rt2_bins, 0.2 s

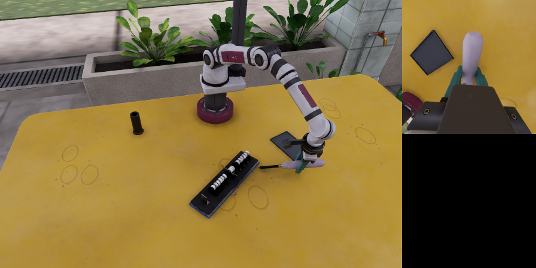R 425 216 51, -26 2 -97, 92 -29 -25, 30. Camera 1053 -237 860, -73 11 -68, 18 98 -2

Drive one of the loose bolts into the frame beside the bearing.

0 128 128 130 128 128 128 255
